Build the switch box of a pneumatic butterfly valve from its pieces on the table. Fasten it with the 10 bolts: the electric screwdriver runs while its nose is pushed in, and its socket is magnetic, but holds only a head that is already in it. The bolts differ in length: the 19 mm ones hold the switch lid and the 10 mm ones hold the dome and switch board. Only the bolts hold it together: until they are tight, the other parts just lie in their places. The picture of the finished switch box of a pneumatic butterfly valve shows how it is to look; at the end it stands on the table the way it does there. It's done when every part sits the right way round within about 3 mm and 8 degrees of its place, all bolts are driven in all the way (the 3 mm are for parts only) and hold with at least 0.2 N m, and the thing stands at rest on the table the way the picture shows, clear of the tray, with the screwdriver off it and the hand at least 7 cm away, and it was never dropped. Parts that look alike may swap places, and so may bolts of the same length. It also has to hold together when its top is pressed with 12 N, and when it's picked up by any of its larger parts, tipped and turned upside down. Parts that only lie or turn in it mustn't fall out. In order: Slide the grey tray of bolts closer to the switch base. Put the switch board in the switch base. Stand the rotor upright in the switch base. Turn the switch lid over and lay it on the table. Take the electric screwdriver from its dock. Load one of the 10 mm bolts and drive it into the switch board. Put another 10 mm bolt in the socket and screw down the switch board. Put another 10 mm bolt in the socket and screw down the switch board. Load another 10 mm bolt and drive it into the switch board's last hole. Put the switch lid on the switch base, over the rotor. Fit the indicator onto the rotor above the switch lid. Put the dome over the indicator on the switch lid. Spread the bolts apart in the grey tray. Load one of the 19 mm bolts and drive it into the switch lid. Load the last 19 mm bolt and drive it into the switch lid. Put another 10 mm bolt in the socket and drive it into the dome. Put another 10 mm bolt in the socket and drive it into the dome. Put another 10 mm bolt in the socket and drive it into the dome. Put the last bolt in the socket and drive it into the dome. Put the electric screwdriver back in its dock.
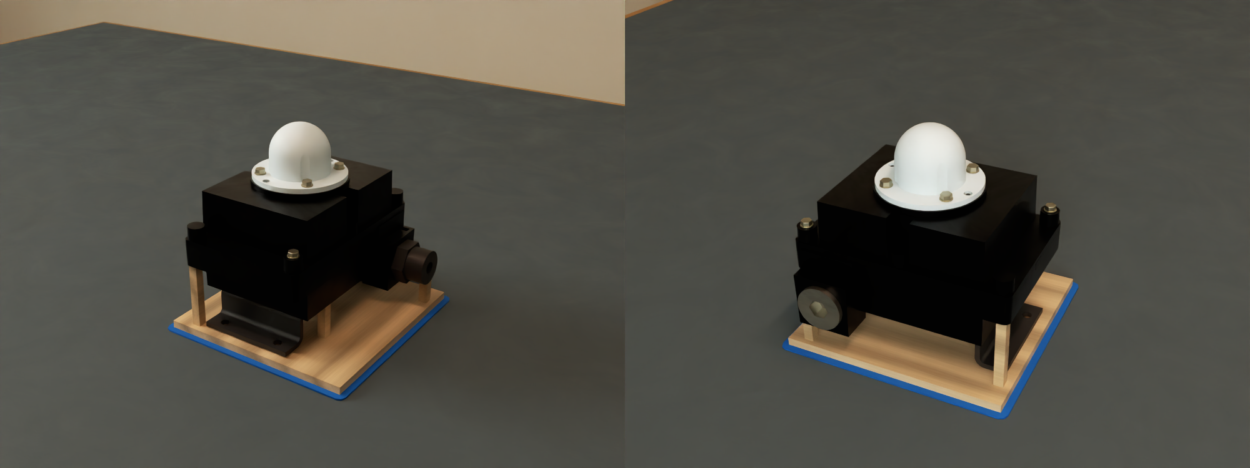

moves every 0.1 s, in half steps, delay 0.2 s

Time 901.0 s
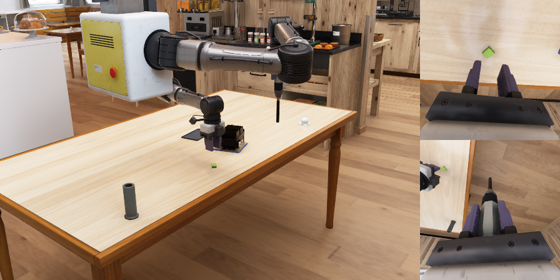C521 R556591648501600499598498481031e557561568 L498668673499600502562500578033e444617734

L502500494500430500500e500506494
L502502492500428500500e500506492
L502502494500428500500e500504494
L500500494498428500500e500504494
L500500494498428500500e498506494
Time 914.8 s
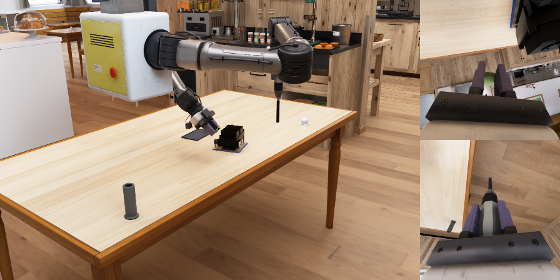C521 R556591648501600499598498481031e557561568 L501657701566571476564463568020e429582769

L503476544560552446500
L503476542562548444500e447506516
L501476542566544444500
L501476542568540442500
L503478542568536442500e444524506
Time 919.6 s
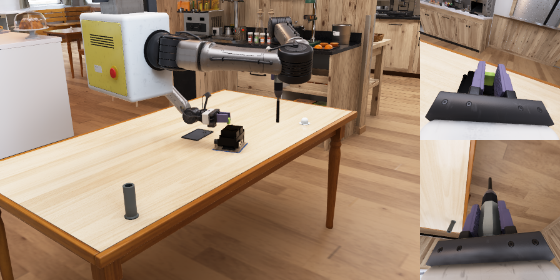C521 R556591648501600498598498481031e557562568 L515651725592493462462497408020e417597768

hold
hold
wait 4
L502502500
L502506500
L502508500
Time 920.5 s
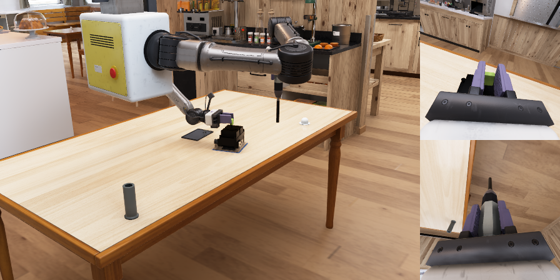C521 R556591648501600499598498481031e557562568 L518652724592494462462497408020e420598766

L502510500
L500510500
L500510500
L500510500
L502510500
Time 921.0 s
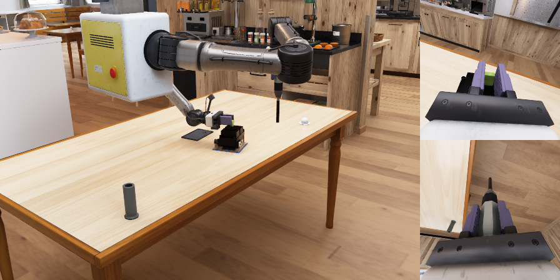C521 R556591648501600499598498481031e557562568 L518654725592494462462497408020e421599765

L502510500
L502510500
L500508500
L500500500
hold
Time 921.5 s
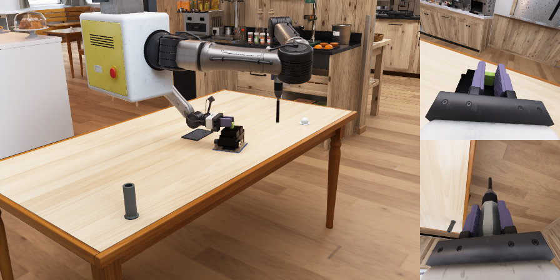C521 R556591648501600499598498481031e557562568 L518656725592493462462498408020e421600764

hold
hold
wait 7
L500500500500502500515
L500500500500502500512
hold
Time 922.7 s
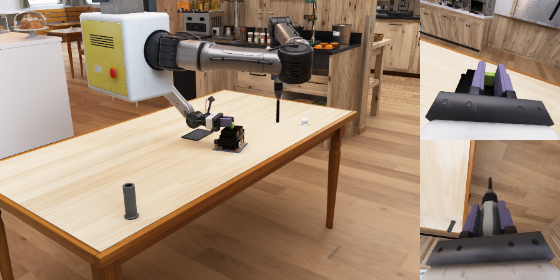C521 R556591648501600499598498481031e557562568 L518656725592493462462497408020e421600764

hold
hold
hold
L502496500
L502486500
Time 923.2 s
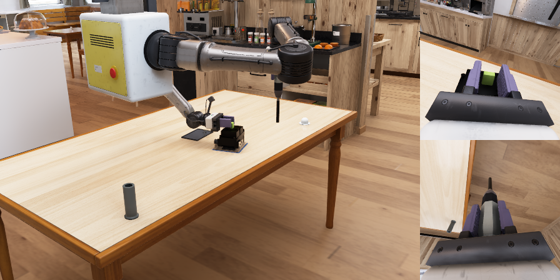C521 R556591648501600499598498481031e557562568 L518656725592494461461497408032e421600764

L500474502
L500460502
L498456502
L500462500
L502476500
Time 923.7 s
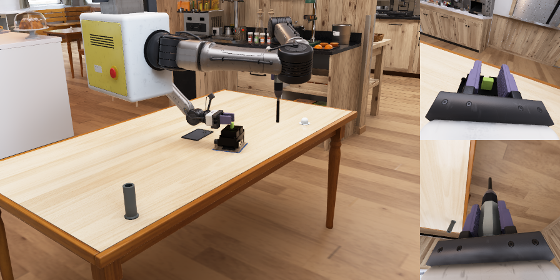C521 R556591648501600499598498481031e557562568 L518651725592494461461497408032e420597766

hold
L500498500
hold
hold
hold
hold
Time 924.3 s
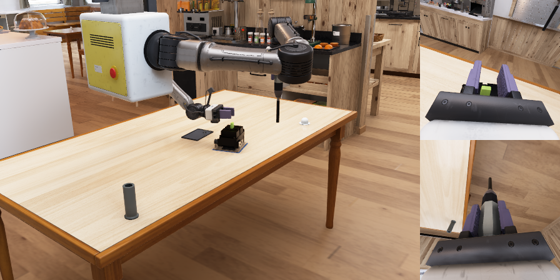C521 R556591648501600499598498481031e557562568 L518646725592494461461497408032e418595768

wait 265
R506490506504500496500 L500488500
R514478512508500490500 L500474498
R527460527517500483500 L500446500
R543444541525500473500 L502422500
R552434550529500467500 L502402502e477450525
R554434550529500467500 L502396502
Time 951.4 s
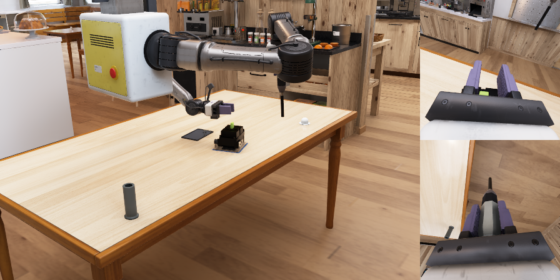C521 R560586652510599507598491481031e557561568 L518639724592493461461497408032e417592770

R543446539525500473500 L500396502
R529462527519500483500 L498404502e477452519
R516480512510500490500 L498422500
R506490504 L500448498
L500472498
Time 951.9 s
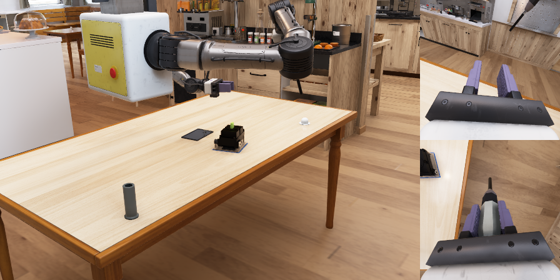C521 R570573662531591526594474477031e558558571 L518613725592494461461497408032e410580776

hold
hold
hold
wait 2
B500500498
B500499492
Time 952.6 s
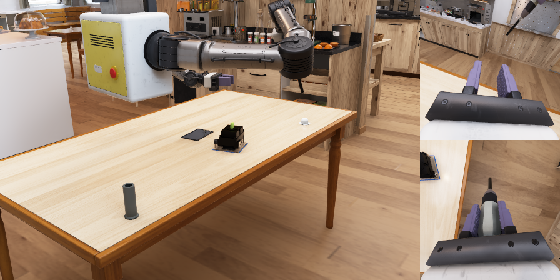C521 R571573662532591527594474477031e558558571 L518608725592494461461497408032e408576777

B501497483
B501494472
B501492462
B502490453
B503489444
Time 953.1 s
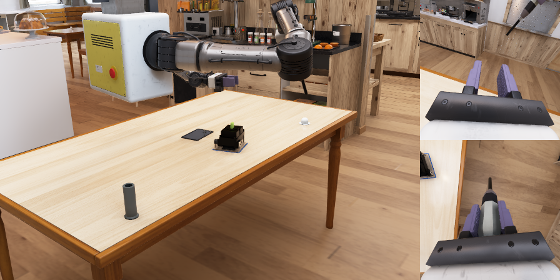C521 R574573650534591524592474470031e555558560 L526608716589493455454497411032e420576776

B503487437
B504486430
B505484425
B506484420
B508483417
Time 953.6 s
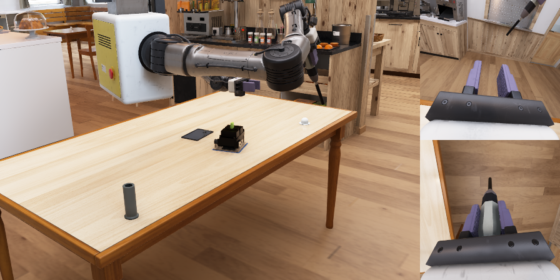C521 R578573616538591517584474452031e544558536 L544608690578493438437497422032e449576772

B509483414
B510484414
B511485415
B512486416
B512486419
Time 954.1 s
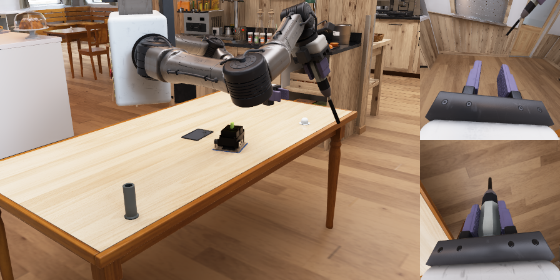C521 R573573561542591504564474428031e511558494 L565608643554493416416497447032e505576748

B512488423
B512490429
B511492435
B510493442
B508494451
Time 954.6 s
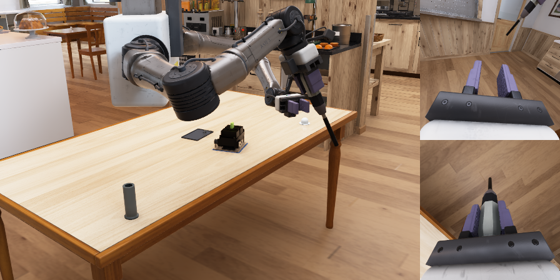C521 R559573525542591494544474414031e486558476 L572608606531493405405497469032e536576725

B507496460
B506497469
B504498479
B502499490
hold
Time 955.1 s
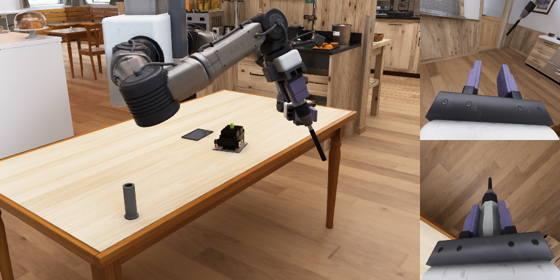C521 R547573505540591487530474408031e463558467 L571608583516493402401497484032e557576703

hold
hold
R500498498
hold
hold
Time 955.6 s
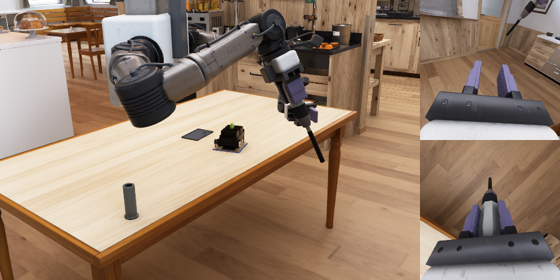C521 R546573504540591487530474408031e463558467 L571608582516493402401497484032e557576703

hold
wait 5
R500504500 L500506500
R500514500e500516500 L500516500
R500526500e500528500 L500528500
R500534500e502540500 L500536500e500540500
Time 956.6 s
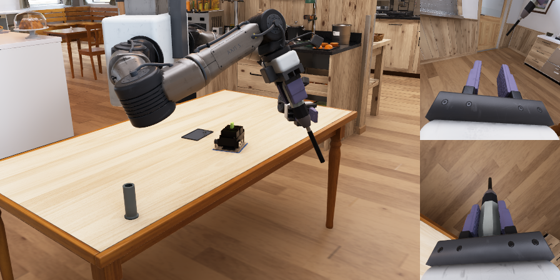C521 R546573504540591487530474408031e463559467 L571609582516493402401497484032e557577703

R500542500e500546500 L500544500e500546500
R500552500e500556500 L500554500e500556500
R500560500e500562500 L500560500e500562500
R500566500e500568500 L500568500e502570500
R500570500e500572500 L500572500e502574500
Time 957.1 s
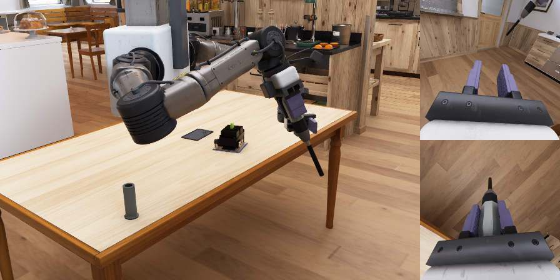C521 R546583504540591487530474408031e463569467 L571619582516494401401497484032e557587703

R500574500e500576500 L500576498e504578500
R500576500e500578498 L500578500e506582502
R500578498e500578498 L500578500e510582502
R500576500e500576498 L500576500e512582504
R500572500e502574496 L502574500e516580505
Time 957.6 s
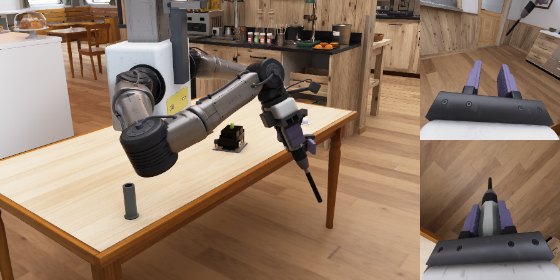C521 R546602504540591487530474408031e463587467 L571638582516493401401497484032e556605702

R500566500e504570496 L502570500e518576507
R500560500e504564494 L500562500e522572507
R500554500e504556492 L500556500e524566509
R500546500e504548492 L500548500e526558509
R500536498e504538492 L502538500e526548509
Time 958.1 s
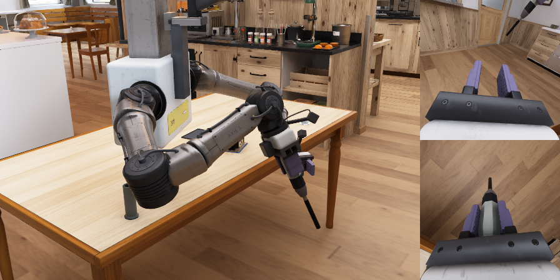C521 R546621504540591487530474408031e462606468 L571656582516493401401497484032e554623702

R500524498e504528492 L502526500e526538509
R500514500 L502516500e524526509
Re504506494 Le522516507
Le518508505
Re498492496
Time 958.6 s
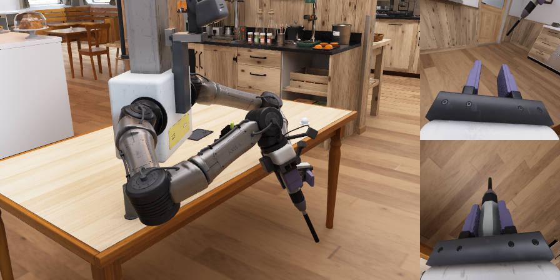C521 R546630504540591487530474408031e463616467 L571665582516493402401497484032e556633702

hold
hold
hold
hold
hold
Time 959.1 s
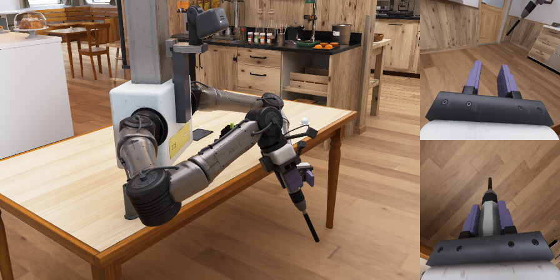C521 R546629504540591487530474408031e463615467 L571665582516493402401497484032e557633703

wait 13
L500500500500500500519
L502500508504496500500
L507502524508490502500
L513504546516482505500e485484544
L518506567522474507500e488452548
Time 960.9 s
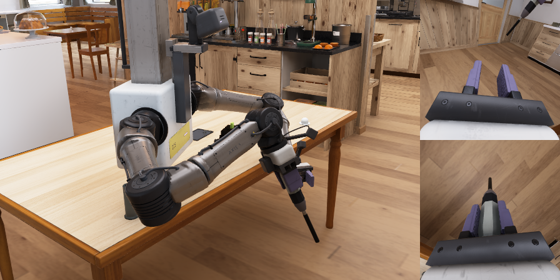C521 R546629504540591487530474408031e463615467 L571665583517494402401498483034e557633704

L519504581526468507500
L525504595532462509500e493404544
R500498498 L527504609536458511500
L530504617538454511500e474414551
Re500496500 L528502619536454511500e462444559
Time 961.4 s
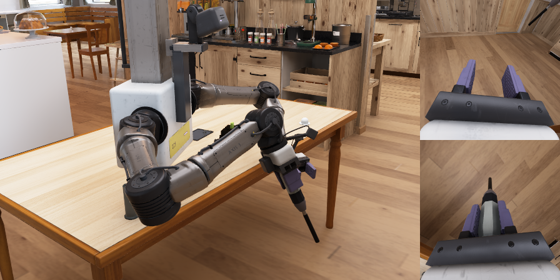C521 R546630504540591487530474408031e463615467 L576666599539514409408498460051e554621715

L524506617532456513500e456468563
Re502508500 L520508619530458513500e450488564
L522498617528458511500e446496562
L522504615528458511500e446512558
L524498615526458511500e448510552
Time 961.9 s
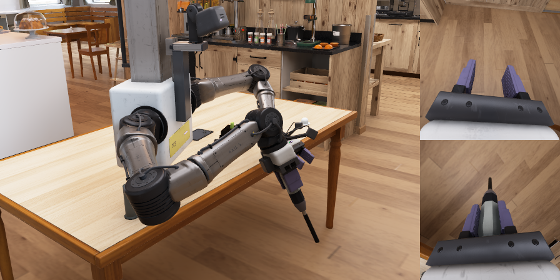C521 R546629504540591487530473408031e462614467 L583667629566543438430506429051e544607730

L526498617522458511500e449508546
L526500619520458511500
L524500621518460509500
L522494623516460507500
L522496621514462506500
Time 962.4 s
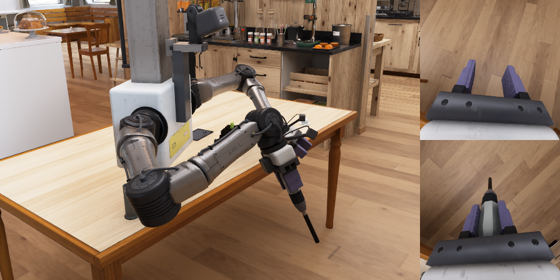C521 R546630504540591487530474408031e463615467 L590668662577560479461518410051e528609746

L524494621514462504500
L524496619512462504500
L522496617510462502500
L522498617508464500500
L520500617506464498500
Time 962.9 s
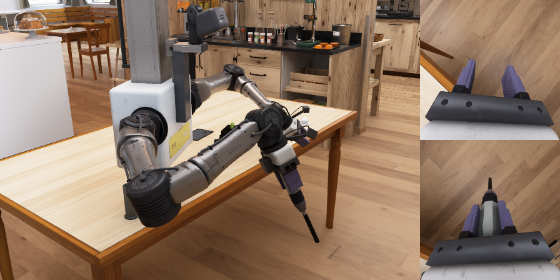C521 R546630504540591487530474408031e463615467 L596667690576565509488527404051e519610752

L518498617504466498500
L518494615502466496500
L518494615502468496500
L518496615500468494500
L520498615500470492500
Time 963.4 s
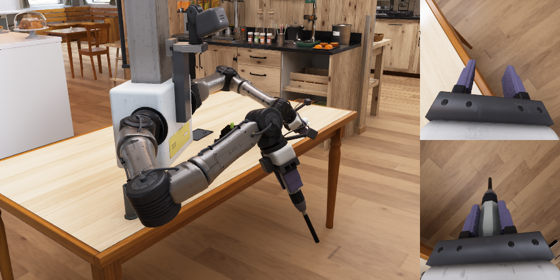C521 R546630504540591487530474408031e463615467 L602667723569563537521531407051e509612757

L518500613498470490500
L519500611496470490500
L519496609494472488500
L519494609492474488500
L519494611492474486500
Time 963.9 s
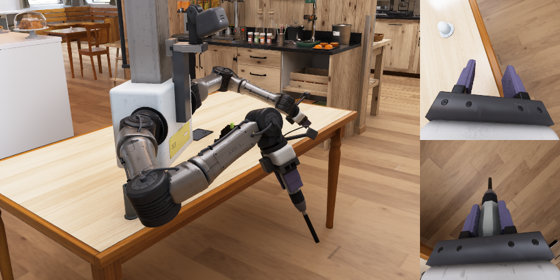C521 R546630504540591487530474408031e463615467 L607666752561559553547527416051e506613758

L519496611491476484500
L521496611489476484500
L521494611489478482500
L521494609487478482500
L517494601487480482500e530494487
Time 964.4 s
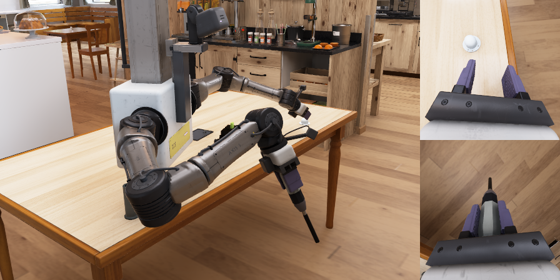C521 R546630504540591487530474408031e463615467 L613665781556557561567513427051e509613757

L514496574490486486500
L510498548494490490500
L505502520
hold
L502500498
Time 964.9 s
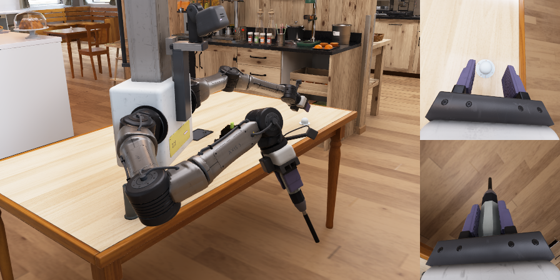C521 R546630504540591487530474408031e462615467 L616664801554556563577499436051e514612754

hold
hold
hold
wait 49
L502508502
L504520506
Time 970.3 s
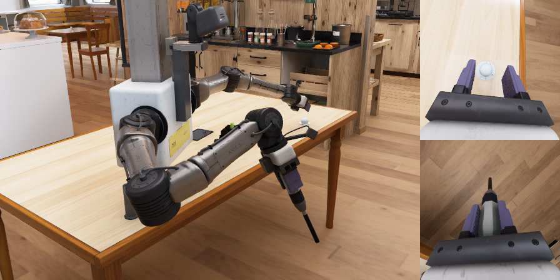C521 R546630504540591487530474408031e462615467 L617664801554555563577498436051e515612754

L508538510
L510552512
L510550510
L506538508
L504520506
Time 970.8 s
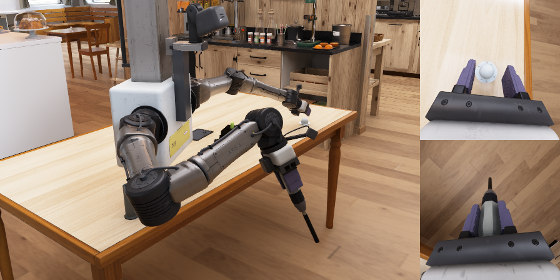C521 R546630504540591487530474408031e463615467 L618672803554555563577498436051e519614751

hold
L500500500
hold
hold
hold
